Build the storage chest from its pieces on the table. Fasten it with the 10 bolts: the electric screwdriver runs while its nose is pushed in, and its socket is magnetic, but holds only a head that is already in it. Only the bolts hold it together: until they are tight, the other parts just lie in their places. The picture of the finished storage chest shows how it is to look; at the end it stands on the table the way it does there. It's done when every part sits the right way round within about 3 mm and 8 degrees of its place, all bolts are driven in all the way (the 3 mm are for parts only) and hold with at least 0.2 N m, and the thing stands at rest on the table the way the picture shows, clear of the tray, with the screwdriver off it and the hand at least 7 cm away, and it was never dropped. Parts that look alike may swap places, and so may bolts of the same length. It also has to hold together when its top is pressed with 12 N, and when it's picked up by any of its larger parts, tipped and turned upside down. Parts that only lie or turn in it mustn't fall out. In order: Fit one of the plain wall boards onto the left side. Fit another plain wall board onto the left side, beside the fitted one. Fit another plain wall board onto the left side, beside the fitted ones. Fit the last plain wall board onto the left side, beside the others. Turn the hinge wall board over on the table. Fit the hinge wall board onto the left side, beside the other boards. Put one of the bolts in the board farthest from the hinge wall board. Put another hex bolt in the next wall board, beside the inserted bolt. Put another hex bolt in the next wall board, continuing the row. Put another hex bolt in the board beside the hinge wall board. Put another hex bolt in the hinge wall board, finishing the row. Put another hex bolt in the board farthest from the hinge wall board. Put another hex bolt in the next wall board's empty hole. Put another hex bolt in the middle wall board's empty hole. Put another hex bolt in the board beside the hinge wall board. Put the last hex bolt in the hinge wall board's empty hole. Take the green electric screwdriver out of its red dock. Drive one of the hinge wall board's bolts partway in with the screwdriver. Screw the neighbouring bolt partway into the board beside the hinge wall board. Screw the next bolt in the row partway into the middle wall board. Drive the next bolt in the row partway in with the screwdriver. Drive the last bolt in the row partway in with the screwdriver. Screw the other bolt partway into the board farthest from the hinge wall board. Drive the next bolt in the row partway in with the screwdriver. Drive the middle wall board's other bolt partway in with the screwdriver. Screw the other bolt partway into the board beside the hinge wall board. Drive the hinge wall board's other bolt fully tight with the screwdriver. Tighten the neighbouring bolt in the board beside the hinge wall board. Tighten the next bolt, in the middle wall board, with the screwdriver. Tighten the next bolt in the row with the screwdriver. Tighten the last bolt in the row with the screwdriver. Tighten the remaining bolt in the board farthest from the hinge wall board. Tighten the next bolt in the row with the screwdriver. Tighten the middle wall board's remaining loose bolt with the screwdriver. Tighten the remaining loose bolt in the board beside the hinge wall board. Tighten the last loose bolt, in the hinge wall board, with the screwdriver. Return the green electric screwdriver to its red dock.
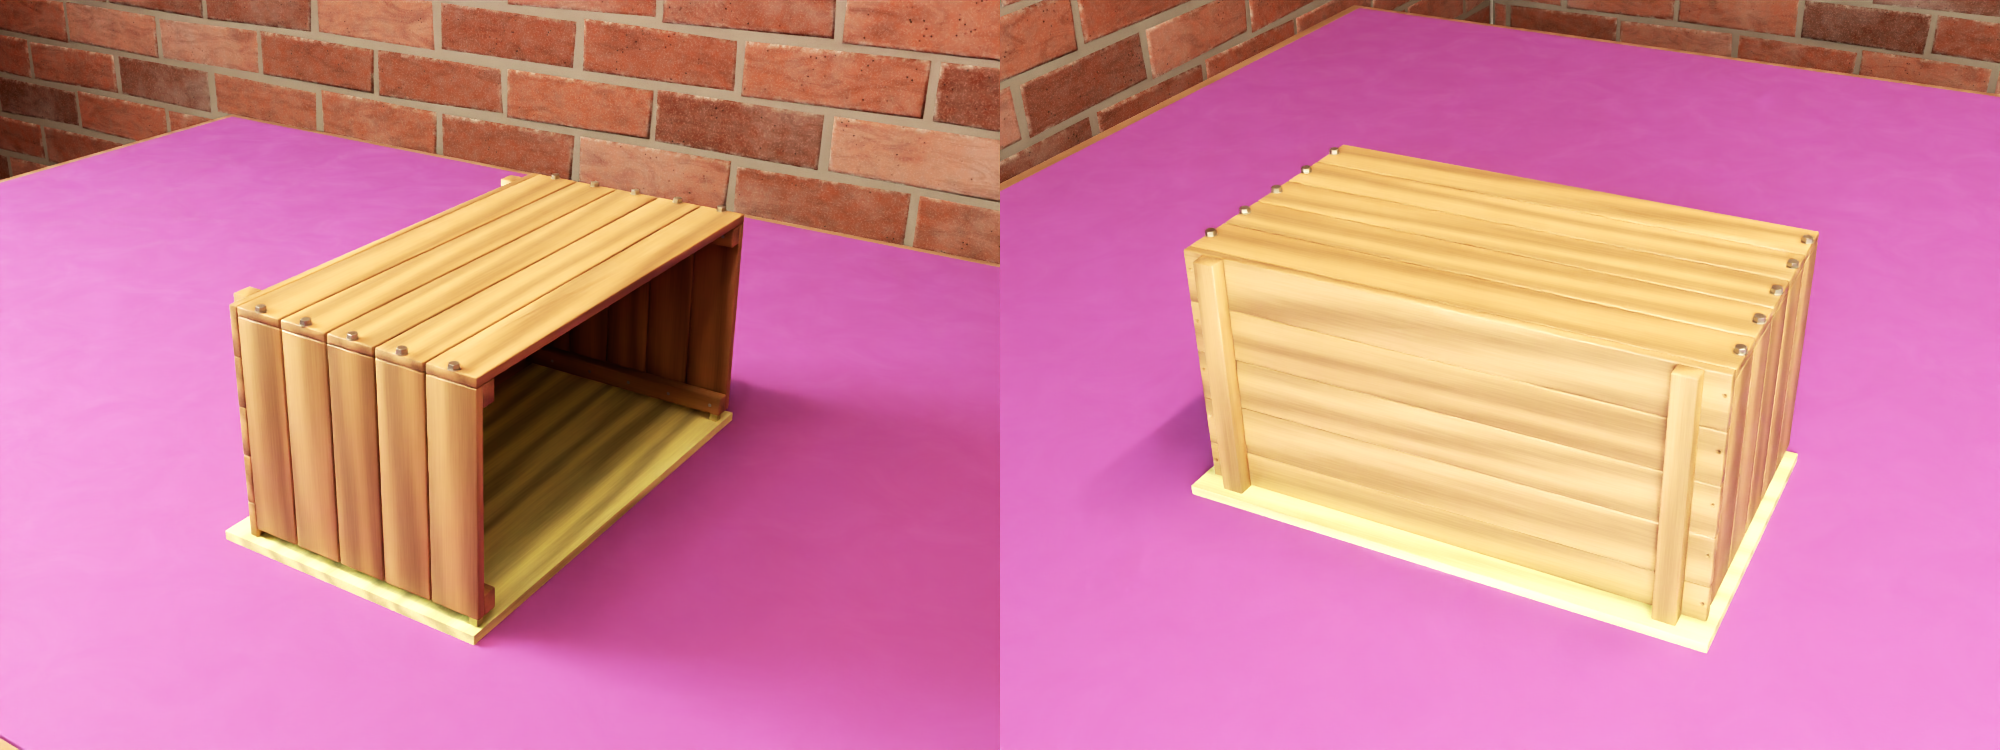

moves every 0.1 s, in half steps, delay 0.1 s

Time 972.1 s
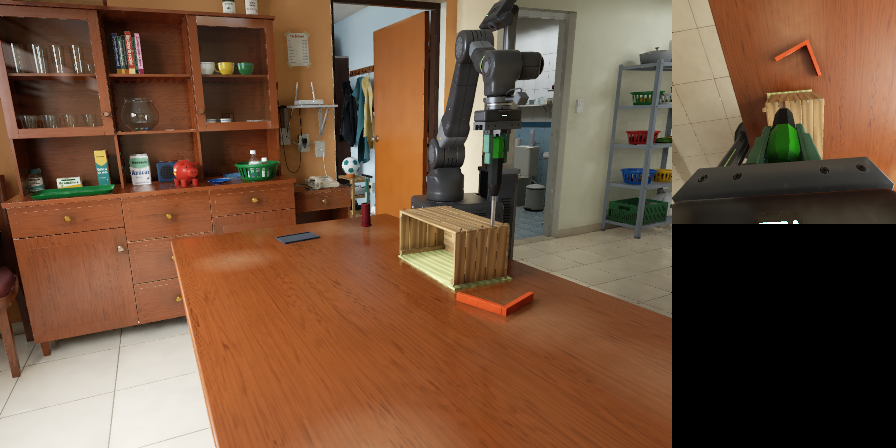C513 R606534534500600500406500466033e616451623

hold
R500506503
hold
hold
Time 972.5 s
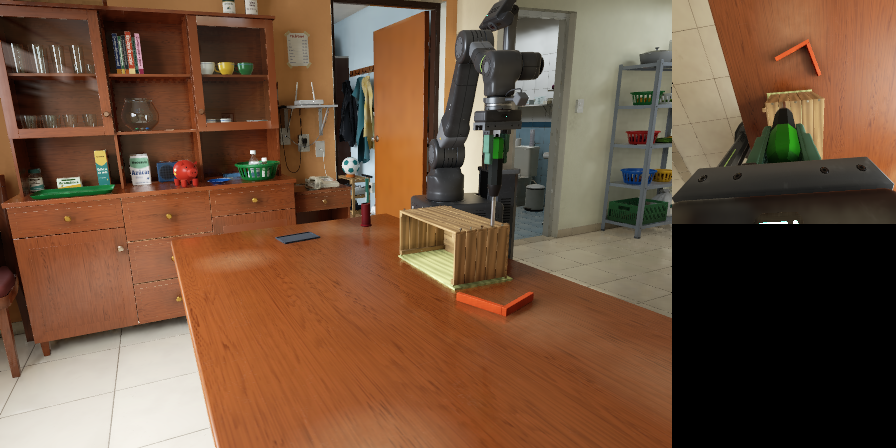C513 R606534534500600500406500466033e616451623

hold
hold
hold
hold
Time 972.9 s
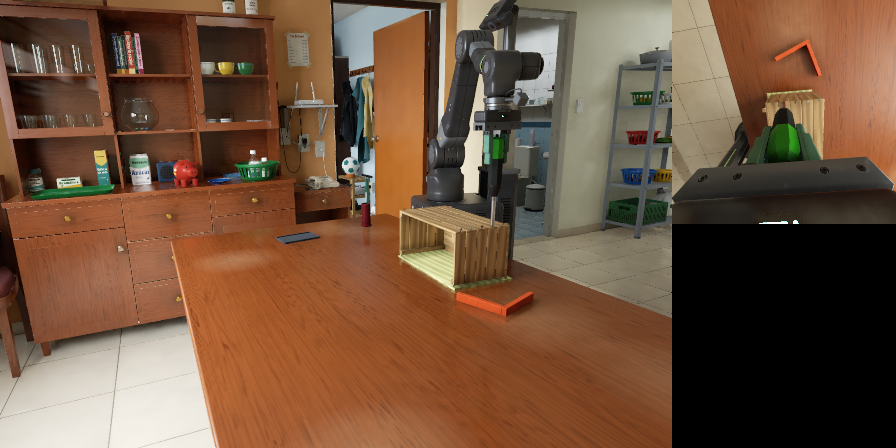C513 R606534534500600500406500466033e616451623

hold
hold
hold
hold
